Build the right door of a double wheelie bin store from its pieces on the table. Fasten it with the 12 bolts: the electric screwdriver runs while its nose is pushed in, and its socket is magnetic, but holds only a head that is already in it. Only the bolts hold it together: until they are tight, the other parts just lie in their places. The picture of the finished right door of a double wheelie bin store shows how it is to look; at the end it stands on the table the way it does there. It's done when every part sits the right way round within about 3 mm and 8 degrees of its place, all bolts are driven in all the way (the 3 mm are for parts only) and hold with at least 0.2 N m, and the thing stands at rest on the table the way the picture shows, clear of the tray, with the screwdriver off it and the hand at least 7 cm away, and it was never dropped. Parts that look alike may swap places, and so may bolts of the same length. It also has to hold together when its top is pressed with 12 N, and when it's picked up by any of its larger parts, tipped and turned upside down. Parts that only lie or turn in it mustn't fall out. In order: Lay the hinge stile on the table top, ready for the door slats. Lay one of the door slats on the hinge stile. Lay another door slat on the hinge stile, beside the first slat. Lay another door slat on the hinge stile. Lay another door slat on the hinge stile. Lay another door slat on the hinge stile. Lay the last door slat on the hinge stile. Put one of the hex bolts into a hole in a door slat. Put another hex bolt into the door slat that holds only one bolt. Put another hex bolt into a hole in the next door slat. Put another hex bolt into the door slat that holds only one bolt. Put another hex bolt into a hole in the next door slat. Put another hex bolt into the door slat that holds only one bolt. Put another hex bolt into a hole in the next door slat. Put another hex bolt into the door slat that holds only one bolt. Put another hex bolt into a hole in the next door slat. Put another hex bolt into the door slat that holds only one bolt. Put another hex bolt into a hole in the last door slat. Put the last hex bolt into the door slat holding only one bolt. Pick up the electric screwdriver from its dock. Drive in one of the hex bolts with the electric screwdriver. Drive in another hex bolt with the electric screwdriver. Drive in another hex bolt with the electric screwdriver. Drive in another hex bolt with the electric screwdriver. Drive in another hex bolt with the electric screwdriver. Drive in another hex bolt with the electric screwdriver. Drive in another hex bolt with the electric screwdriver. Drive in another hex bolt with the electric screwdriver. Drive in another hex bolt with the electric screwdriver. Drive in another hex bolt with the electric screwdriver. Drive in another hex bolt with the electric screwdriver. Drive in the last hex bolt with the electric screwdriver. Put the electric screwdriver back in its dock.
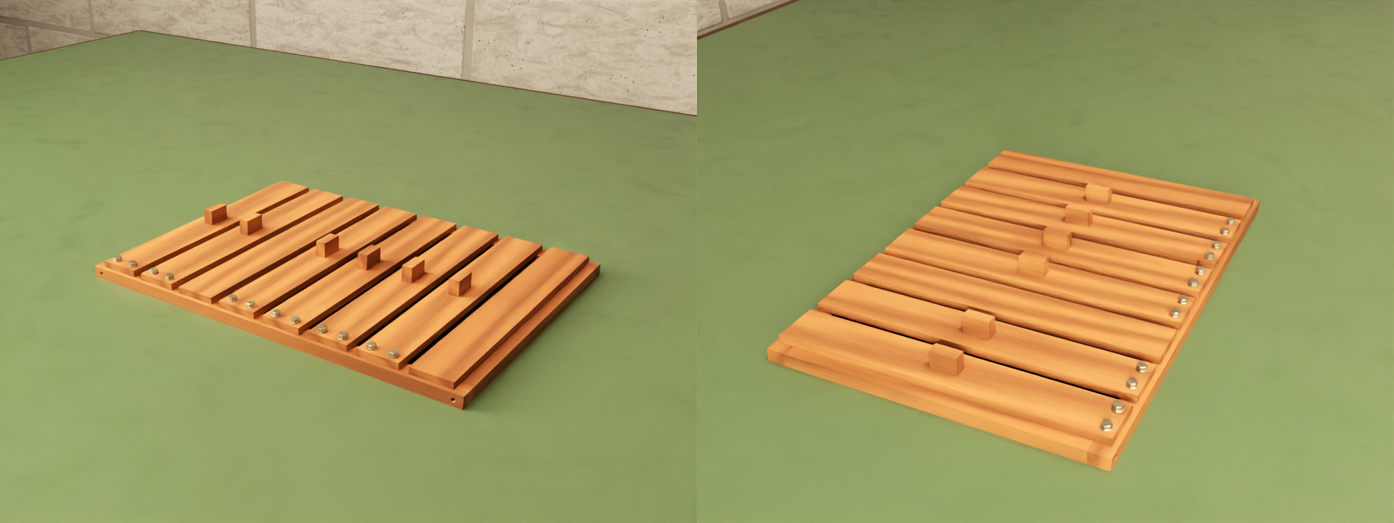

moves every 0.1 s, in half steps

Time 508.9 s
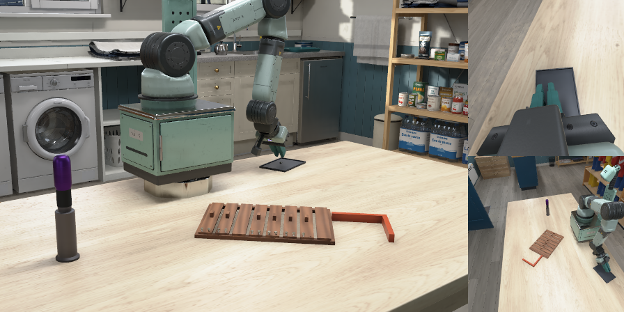C513 R542611713533571563589500454010e527489683

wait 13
R502506498
R502512498
R504518498
R504520498
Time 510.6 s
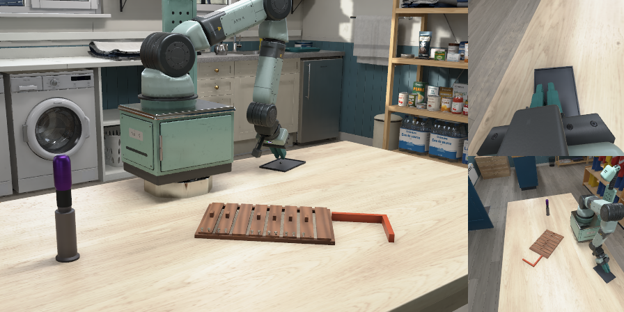C513 R542613713533571563589500454010e528491683

R504518498498500500500
R502512498
R500508498
R500506500
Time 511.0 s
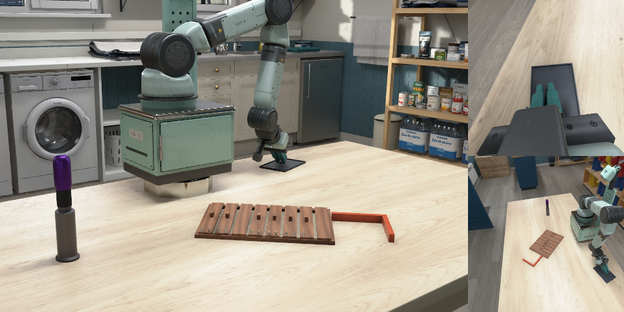C513 R543616713533571562589500454010e529494683

hold
hold
R500502500500500500490
hold
hold
